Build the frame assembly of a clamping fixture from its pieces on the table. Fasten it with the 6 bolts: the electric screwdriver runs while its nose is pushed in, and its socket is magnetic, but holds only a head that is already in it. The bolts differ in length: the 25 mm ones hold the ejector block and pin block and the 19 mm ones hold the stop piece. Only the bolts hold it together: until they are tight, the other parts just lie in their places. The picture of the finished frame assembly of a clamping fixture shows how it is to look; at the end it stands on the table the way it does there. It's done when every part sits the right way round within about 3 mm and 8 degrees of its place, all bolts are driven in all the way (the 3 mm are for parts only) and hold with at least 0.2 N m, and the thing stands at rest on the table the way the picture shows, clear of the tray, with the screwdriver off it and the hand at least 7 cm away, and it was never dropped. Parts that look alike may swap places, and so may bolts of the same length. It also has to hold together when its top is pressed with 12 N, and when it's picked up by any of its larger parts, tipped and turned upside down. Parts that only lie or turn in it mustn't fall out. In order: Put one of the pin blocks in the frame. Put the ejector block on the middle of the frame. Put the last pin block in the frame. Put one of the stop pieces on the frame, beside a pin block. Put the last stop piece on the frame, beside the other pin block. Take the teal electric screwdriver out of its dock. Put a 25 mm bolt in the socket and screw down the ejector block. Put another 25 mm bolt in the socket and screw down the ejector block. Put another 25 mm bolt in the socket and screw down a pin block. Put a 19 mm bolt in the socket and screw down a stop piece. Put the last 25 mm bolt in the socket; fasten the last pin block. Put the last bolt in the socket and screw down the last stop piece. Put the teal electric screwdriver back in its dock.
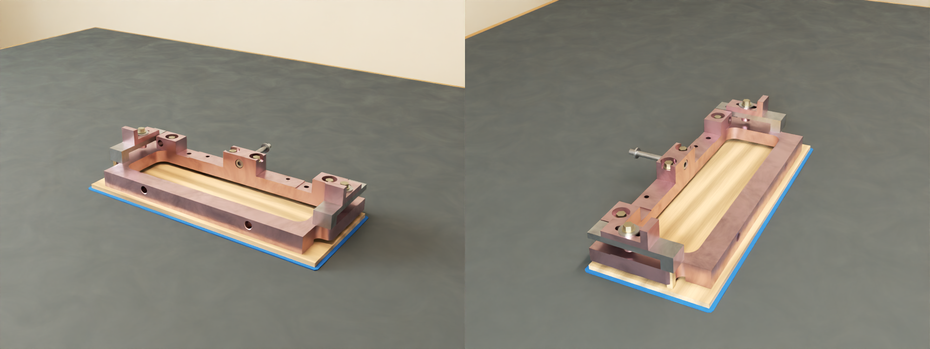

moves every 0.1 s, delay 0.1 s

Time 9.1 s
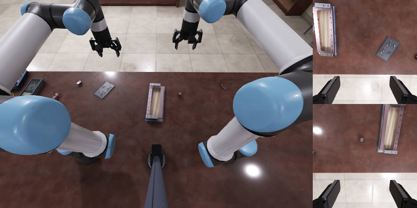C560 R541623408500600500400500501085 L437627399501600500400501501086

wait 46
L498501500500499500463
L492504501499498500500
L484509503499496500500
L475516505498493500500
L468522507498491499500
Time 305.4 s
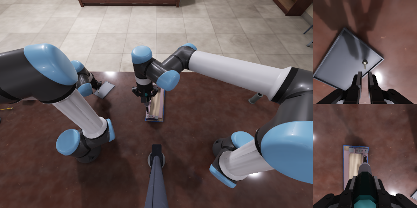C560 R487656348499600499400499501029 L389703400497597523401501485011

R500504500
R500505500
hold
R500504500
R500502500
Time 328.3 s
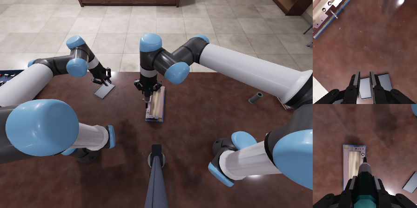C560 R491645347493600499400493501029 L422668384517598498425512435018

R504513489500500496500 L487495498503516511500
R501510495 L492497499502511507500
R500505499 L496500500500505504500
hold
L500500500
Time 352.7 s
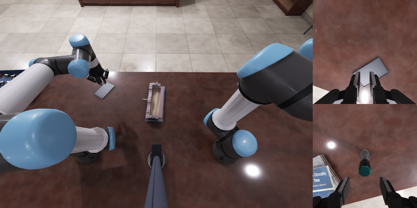C560 R680650378500600499405500532055 L416666383500600500409500458018

hold
hold
hold
hold
hold
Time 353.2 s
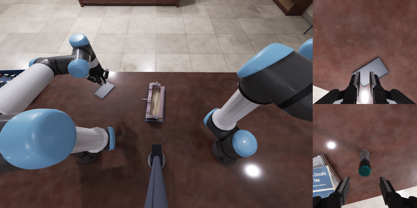C560 R680650378500600499405500532055 L416666383500600500409500458018

done
